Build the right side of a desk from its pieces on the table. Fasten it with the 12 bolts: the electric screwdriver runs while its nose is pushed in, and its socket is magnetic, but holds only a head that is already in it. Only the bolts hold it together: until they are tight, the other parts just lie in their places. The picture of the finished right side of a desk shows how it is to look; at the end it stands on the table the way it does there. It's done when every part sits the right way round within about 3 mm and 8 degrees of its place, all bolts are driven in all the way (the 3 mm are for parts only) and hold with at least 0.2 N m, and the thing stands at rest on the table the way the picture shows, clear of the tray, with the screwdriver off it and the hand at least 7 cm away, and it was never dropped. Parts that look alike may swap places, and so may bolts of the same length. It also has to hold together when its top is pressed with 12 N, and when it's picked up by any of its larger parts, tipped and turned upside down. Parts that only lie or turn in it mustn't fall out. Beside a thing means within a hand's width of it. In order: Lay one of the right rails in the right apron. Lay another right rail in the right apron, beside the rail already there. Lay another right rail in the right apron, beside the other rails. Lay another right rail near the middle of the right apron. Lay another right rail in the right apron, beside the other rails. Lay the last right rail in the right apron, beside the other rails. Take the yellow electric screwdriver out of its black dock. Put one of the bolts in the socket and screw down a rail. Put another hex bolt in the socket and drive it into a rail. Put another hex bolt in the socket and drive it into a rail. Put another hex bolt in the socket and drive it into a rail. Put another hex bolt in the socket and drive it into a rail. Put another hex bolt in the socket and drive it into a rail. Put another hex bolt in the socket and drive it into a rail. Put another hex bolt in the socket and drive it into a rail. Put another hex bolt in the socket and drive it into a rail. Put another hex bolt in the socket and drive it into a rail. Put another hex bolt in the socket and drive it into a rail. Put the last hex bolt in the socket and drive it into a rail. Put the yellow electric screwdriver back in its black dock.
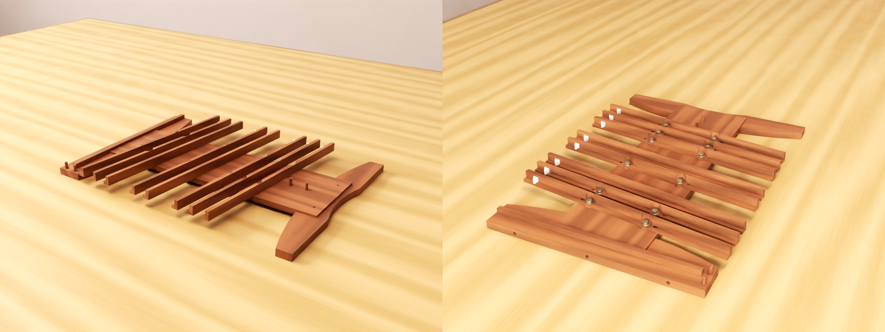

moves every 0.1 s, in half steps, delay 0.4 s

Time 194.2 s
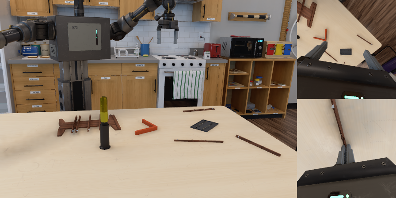C515 R316622479500600499517499402003e312518533 L527517618500600500579500561110e516446678

R501474502
R501484502
hold
hold
hold
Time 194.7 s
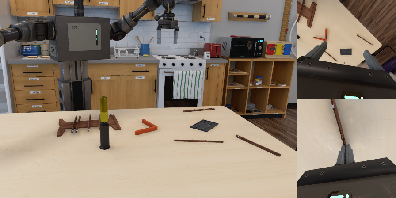C515 R316617479500600499517499402003e310513533 L527517618500600500579500561110e516446678

hold
hold
hold
hold
hold
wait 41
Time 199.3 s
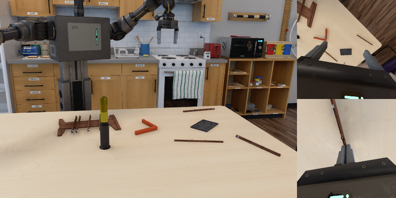C515 R316616479500600499517499402003e310513533 L527517617500600500579500561110e516446678

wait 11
R500498500
R501492502
R503484503500502500500
R513472511500508500500
R528462519502512499500
R546460533500520500500
R561462550500528500500
R573468561502534499500
R582472567502536499500
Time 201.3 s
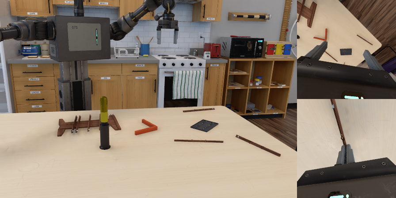C515 R319610481500600499513499401003e306509534 L527517617500600500579500561110e516446678

R587474570502538499500
R586476572502538499500
R587482570502538499500
R589488567500538500500
R589490569500538500500
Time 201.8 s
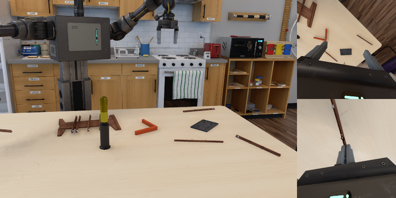C515 R338602496500600499483499401003e301504536 L527517617500600500579500561110e516446678

R585492570501538498500e543498484
R583494571501538498500 Le500500500
R586496572502538499500e559502482
R584500573500538500500 Le498504499
R583500571500538500500
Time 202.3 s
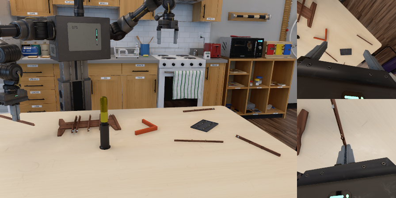C515 R360599514500600499451500413003e308504533 L527517617500600500579500561110e516446678

R586506572502538499500
R588514571502538499500
R589512567500538500500e600508494
R586514566500538500500
R586518564500538500500
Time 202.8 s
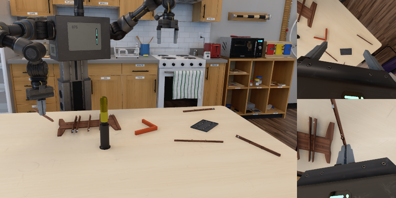C515 R384599534501600500423501436003e327505528 L527517618500600500579500561110e516446678

R582526565502538499500e599526513
R574534559499534498500
R566540551499530498500
R549538536499522498500
R533534522500516500500
